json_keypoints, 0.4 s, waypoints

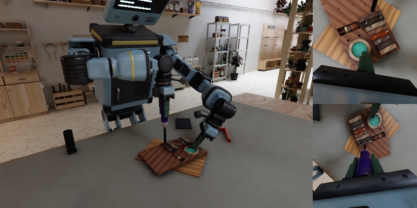R 447 -36 199, 1 1 -100, 98 -19 1, 35. L 533 72 44, -34 -41 -84, -76 64 0, 0. Base. Camera 1022 -445 472, -80 51 -31, 55 83 -3
{"right": {"points": [446.0, -36.4, 319.3, 420.4, -30.5, 199.1, 474.0, -40.9, 199.6]}, "left": {"points": [574.5, 121.5, 145.6, 525.5, 78.7, 44.3, 540.8, 65.8, 44.3]}, "base": [0.0, 0.0, 0.000]}

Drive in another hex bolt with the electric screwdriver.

{"right": {"points": [447.0, -36.3, 319.7, 428.3, -31.7, 199.6, 467.8, -39.3, 199.9]}, "left": {"points": [573.0, 121.9, 137.1, 523.9, 80.2, 35.4, 539.4, 67.2, 35.3]}, "base": [-0.1, -0.1, 0.000]}
